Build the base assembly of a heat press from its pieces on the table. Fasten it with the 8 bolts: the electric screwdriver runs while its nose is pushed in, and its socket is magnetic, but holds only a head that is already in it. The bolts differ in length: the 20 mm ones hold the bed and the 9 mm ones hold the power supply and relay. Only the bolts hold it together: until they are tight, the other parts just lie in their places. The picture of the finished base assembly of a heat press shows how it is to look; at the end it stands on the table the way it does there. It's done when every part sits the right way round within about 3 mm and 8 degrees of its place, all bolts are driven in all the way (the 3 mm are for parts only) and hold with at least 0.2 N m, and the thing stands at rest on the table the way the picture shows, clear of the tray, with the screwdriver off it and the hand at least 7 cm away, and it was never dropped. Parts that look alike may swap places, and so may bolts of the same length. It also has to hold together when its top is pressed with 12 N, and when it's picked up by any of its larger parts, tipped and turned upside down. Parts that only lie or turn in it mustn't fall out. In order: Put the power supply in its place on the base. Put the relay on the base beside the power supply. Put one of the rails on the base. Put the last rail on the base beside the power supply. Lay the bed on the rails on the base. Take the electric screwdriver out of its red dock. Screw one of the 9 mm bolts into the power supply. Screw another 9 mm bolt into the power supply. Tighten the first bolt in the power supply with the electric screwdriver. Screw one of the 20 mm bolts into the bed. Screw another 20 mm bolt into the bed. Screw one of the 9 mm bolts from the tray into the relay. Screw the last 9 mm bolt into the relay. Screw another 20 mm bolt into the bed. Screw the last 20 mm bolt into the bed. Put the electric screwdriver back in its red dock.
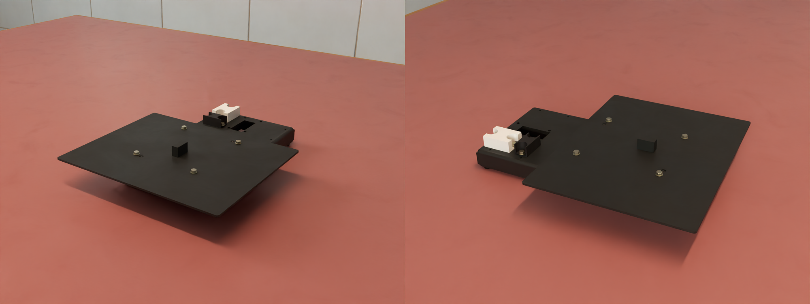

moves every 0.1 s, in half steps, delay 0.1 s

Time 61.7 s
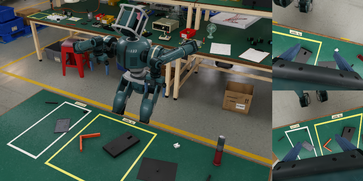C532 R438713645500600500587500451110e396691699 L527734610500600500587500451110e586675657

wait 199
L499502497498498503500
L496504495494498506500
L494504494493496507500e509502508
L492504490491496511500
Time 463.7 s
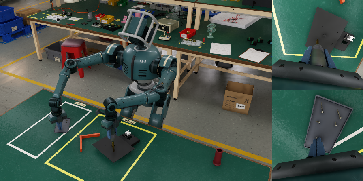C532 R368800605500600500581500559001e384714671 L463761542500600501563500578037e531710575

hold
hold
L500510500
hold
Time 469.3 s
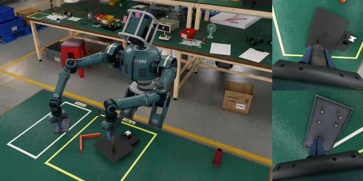C532 R368800605500600500581500559001e384714671 L464763542500600501563500578037e531711575

hold
hold
hold
hold
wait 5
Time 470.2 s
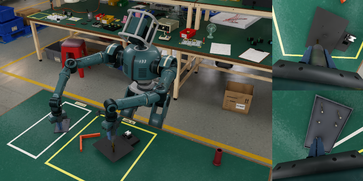C532 R368800605500600500581500559001e384714671 L464763542500600501563500578037e531711575

hold
hold
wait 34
R500498500 L500508500
R500490500 L500500500
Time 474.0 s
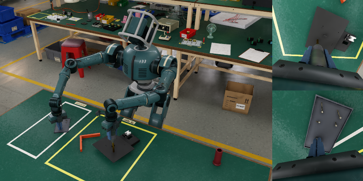C532 R368800605500600500581500559001e384714671 L464763542500600501563500578037e531711575

R503480499498496499500 L498488506
R509472497496488495500 L497472519
R520468494494476491500 L492454538
R535468494489462488500 L487438561
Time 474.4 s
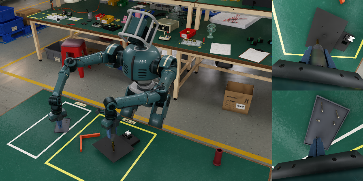C532 R370795604503600498575499566001e383711673 L463757546500600500563500578037e532708575

R545474494483450486500 L485440574
R549478491478442483500 L482444586
R553480489475440484500 L482448593
R554484490472440484500 L481452598
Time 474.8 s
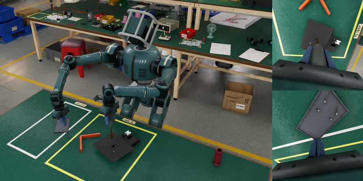C532 R380790603517598487544504590001e380711680 L459746563500600500563500578037e532703575

R555486488471440486500 L482460596
R554486490467440488500 L481466595
R554486490463442490500 L483476584
R553486492462444492500 L486488569
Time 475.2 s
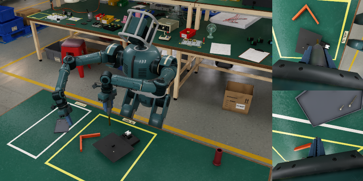C532 R392787600534591476503524597001e379715685 L455739583500600500563500578037e528700577

R554486490461444494500 L490498551
R554486490457446496500 L493504533
R554486490454448496500 L496506517
R553488489453450498500 L498504506
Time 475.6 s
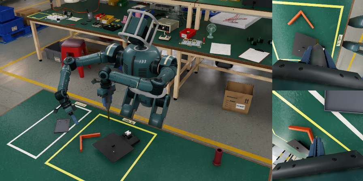C532 R403784599548581466469552580001e378720690 L453740590500600501563500578037e526700578

R554490490451452499500 L500502500
R553490492448454502500 L500500500
R553488492446456503500
R553488492445458504500
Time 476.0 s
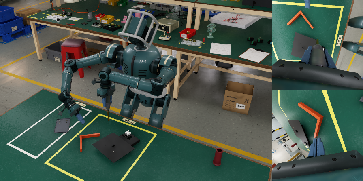C532 R414781597561567457447574541001e379726693 L453740590500600501563500578037e526700578

R553490492443460506500e505530510
R552490491441464507500
R552490491441466507500
R553490492440470508500
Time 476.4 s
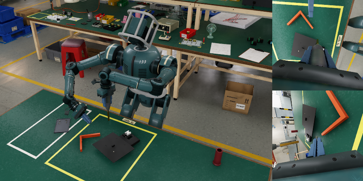C532 R425779595571550451439579492001e380734695 L453740590500600501563499578037e526700578

R553490492437472509500
R550492492436476511500
R550494492436478511500
R550494492435480512500
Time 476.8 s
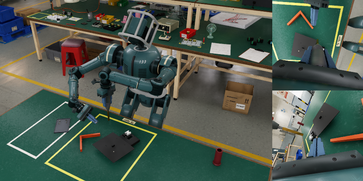C532 R436777593578531446440561448001e385745696 L453740590500600501563500578037e526700578

R550496492433484511500
R550496492433488511500
R547496495436492513500
R541496496442494512500
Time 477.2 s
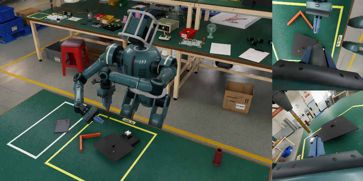C532 R447776592582511443442524422001e393758697 L453740590500600501563500578037e526700578

R533498498454496508500
R524500496468498505500
R514500497481498504500
hold
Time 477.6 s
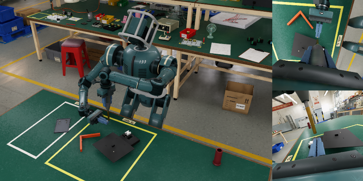C532 R452776591583500444444500417001e400765696 L453740590500600501563500578037e526700578

hold
hold
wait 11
R502500501500500500509
hold
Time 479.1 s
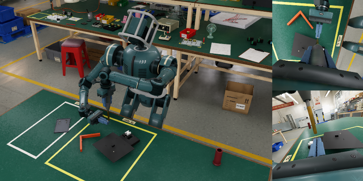C532 R452776591583500444444500417001e400765696 L453740590500600501563500578037e526700578

R500500500
R500500500500500500509
R500500500500500500509
R500498500500500500509
hold
R500500500
R500500500500500500509
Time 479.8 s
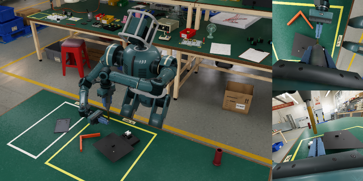C532 R452776591583500444444500417002e400765696 L453740590500600501563500578037e526700578

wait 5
L497504508
L494510513
L495512511
L497508505
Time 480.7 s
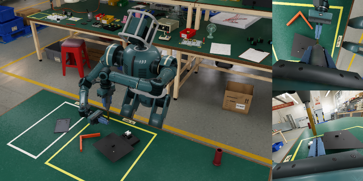C532 R452776591583500444444500417002e400765696 L453742592500600501563500578037e525701578

L499508502
L500510500
R500498500498500499509 L500510500
L500510500
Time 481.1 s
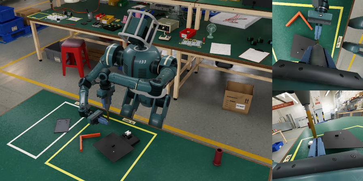C532 R452777591583501444444500417002e400765696 L452743592500600501563500577037e525702578

L500510500
L500506500
L500498500
L500492500
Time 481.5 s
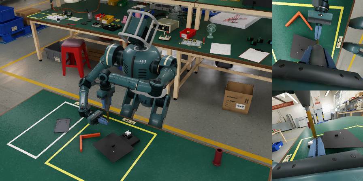C532 R452777591583501444444500417002e400765696 L452744592500600501563500578037e525702578

L498492499
L497494498
L496496495
R502500501 L498498496
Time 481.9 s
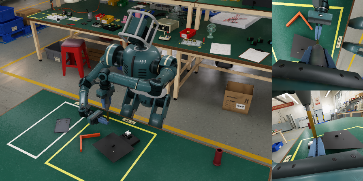C532 R452776591583500444444500417002e400765696 L452743592500600501563499578037e524701578

hold
hold
hold
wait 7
R500500500500500500490
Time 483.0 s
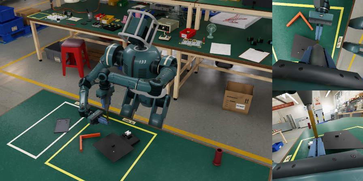C532 R452776591583500444444500417002e400765696 L452743592500600501563500578037e524702578

hold
hold
L500502500
L500506500
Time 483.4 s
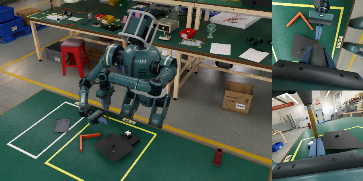C532 R452776591583500444444500417001e400765696 L452743591500600501563500578037e524702578

L500510500
L500514500
L500516500
L503514499
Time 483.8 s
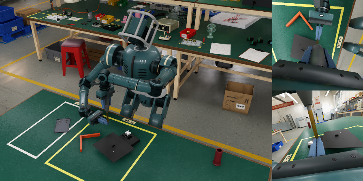C532 R452777591583501444444500417001e400765696 L451744591500600501563500578037e524703578

hold
L503508499
L500502500
L500498500
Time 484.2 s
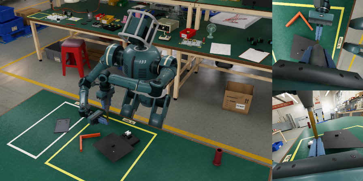C532 R452777591583501444444500417001e400765696 L452745591499600501563499578037e525703578

L502496501
L502496501
L500498500
hold
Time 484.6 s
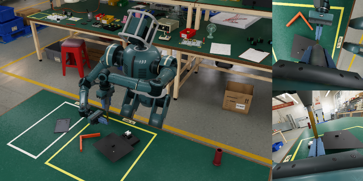C532 R452776591583500444444500417001e400765696 L452743591500600501563500578037e525702578

hold
hold
hold
hold
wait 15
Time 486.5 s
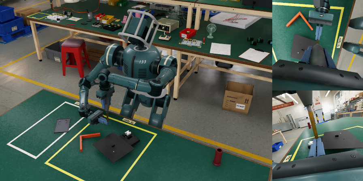C532 R452776591583500444444500417001e400765696 L452743591500600501563499578037e524702578

hold
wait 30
R500498500500500500514
R500498500500500500513
hold
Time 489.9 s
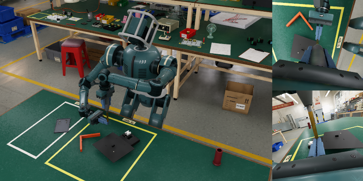C532 R452776591583500444444500417010e400765696 L451743591500600500563500578037e524702578

hold
hold
R499502502
R498502503
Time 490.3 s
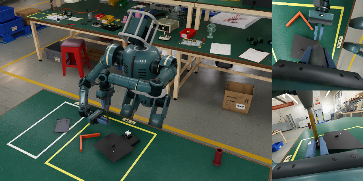C532 R452776591583500444444500417014e400765696 L452744591500600501563499578037e524702578

R487502508501500503500 L500496493
R474500514501500506496 L499494483
R454500520503500517500 L500492464
R436502525507498529500 L496494447
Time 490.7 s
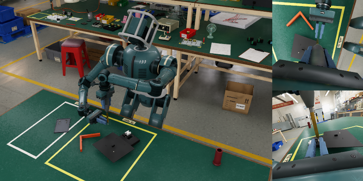C532 R448776593583503444444499417010e396762699 L452743589500600501563499578037e525702578

R419504528511496541500 L495498427
R406506530515496550500e443414518 L496502411
R398512531518494557500 L496510404
R394516534518492560500 L496518407
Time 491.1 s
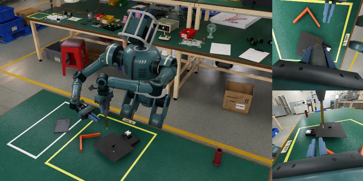C532 R430777599578533447448488416010e385746703 L451744573500600501563499578037e524702578

R393520532518488560500 L497526421
R391520531519486558500 L499530440
R392522534522486558500 L498532463
R393522535522484558500 L499530483
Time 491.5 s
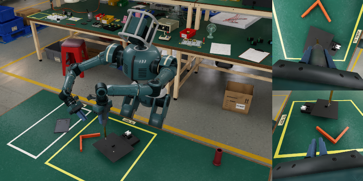C532 R408781606560570460462480409010e380735702 L451750557500600501563499578037e522705579

R393524535523482556500 L501522496
R395528532525482552500 L501514498
R398532531526482551500 L500510500
R400534532526482548500 L500506500
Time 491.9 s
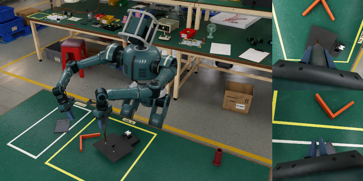C532 R385787613530593480481485403010e379730697 L450754556500600501563500577037e522707579

R414534530525484543500 L500504500
R430534523520486535500
R454532515514490523500 L500500500
R476524508508494513500
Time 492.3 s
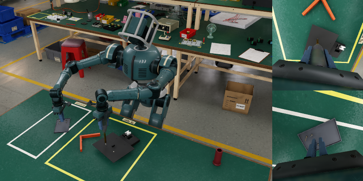C532 R368794618504600497495497400010e380729693 L450756556500600501563500578037e522707579

R491516503
hold
hold
hold
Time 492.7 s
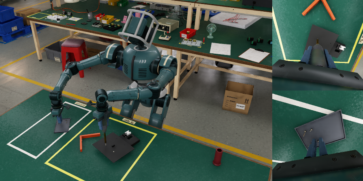C532 R365797619500600500496500400010e380730692 L450756556500600501563500578037e522707579

hold
hold
hold
hold
R500500500
hold
hold
hold
hold
hold
hold
hold
hold
R500500500
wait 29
R500502500500498500500
R500506500500496500500
